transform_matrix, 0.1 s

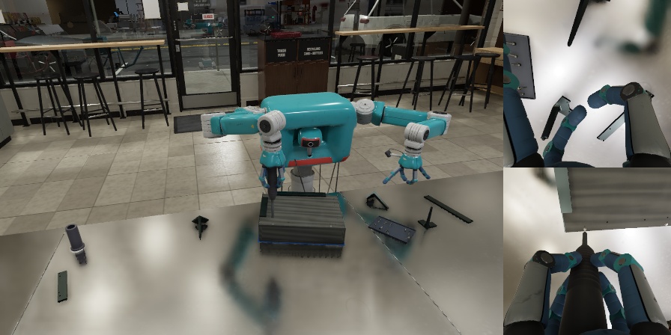R 532 -277 248, 1 2 -100, 89 45 2, 24, tips 0 -18 122, 15 0 123, 0 19 122, -23 0 122. L 431 298 129, 0 0 -100, -100 -1 0, 7, tips 0 10 111, 96 0 108, 0 -10 111, -95 0 110. Base. Camera 1478 -489 793, -88 13 -45, 16 99 -3
right matrix: -0.452 0.892 0.006 0.532 0.892 0.452 0.025 -0.277 0.019 0.016 -1.000 0.248; gripper: 0.024; thumb: 0.000 -0.018 0.122; index: 0.015 0.000 0.123; middle: 0.000 0.019 0.122; ring: -0.023 0.000 0.122
left matrix: 0.007 -1.000 -0.004 0.431 -1.000 -0.007 0.004 0.298 -0.004 0.004 -1.000 0.129; gripper: 0.007; thumb: 0.000 0.010 0.111; index: 0.096 0.000 0.108; middle: 0.000 -0.010 0.111; ring: -0.095 0.000 0.110
base: 0.000 0.000 0.000

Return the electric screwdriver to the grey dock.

right matrix: -0.452 0.892 0.007 0.531 0.892 0.452 0.024 -0.278 0.018 0.017 -1.000 0.250; gripper: 0.009; thumb: -0.002 0.005 0.108; index: -0.003 0.002 0.113; middle: -0.009 -0.017 0.095; ring: 0.015 0.005 0.094
left matrix: 0.007 -1.000 -0.003 0.431 -1.000 -0.007 0.004 0.298 -0.004 0.003 -1.000 0.129; middle: 0.000 -0.011 0.111; ring: -0.097 0.000 0.108
